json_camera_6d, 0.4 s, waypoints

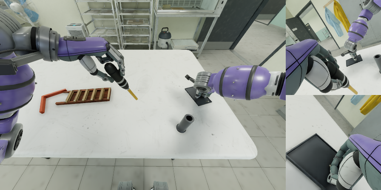R 359 13 608, 3 63 77, 88 -38 27, 0, tips 18 39 105, 19 52 107, 7 44 72, -10 40 64. L -82 -64 291, 41 49 77, -79 61 3, 22, tips 16 -25 124, 24 -62 125, 6 -61 126, -10 -43 56. Base. Head 0 50. Camera 1237, 0 -64 -77
{"right": {"position": [0.359, 0.013, 0.608], "rotation": [-0.469, -0.675, 0.569, 0.883, -0.381, 0.275], "gripper": 0.000, "thumb": [0.018, 0.039, 0.105], "index": [0.019, 0.052, 0.107], "middle": [0.007, 0.044, 0.072], "ring": [-0.010, 0.040, 0.064]}, "left": {"position": [-0.082, -0.064, 0.291], "rotation": [0.452, 0.627, -0.635, -0.794, 0.607, 0.035], "gripper": 0.022, "thumb": [0.016, -0.025, 0.124], "index": [0.024, -0.062, 0.125], "middle": [0.006, -0.061, 0.126], "ring": [-0.010, -0.043, 0.056]}, "base": [0.000, 0.000, 0.000], "head": [0.000, 0.873]}

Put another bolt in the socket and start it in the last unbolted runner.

{"right": {"position": [0.358, 0.005, 0.599], "rotation": [-0.468, -0.675, 0.570, 0.883, -0.381, 0.275], "gripper": 0.000, "thumb": [0.018, 0.042, 0.103], "index": [0.020, 0.048, 0.105], "middle": [0.007, 0.044, 0.068], "ring": [-0.010, 0.040, 0.060]}, "left": {"position": [-0.082, -0.064, 0.291], "rotation": [0.451, 0.627, -0.634, -0.794, 0.607, 0.036], "gripper": 0.007, "thumb": [0.017, -0.047, 0.118], "index": [0.023, -0.053, 0.122], "middle": [0.006, -0.050, 0.120], "ring": [-0.010, -0.043, 0.056]}, "base": [0.000, 0.000, 0.000], "head": [0.000, 0.872]}
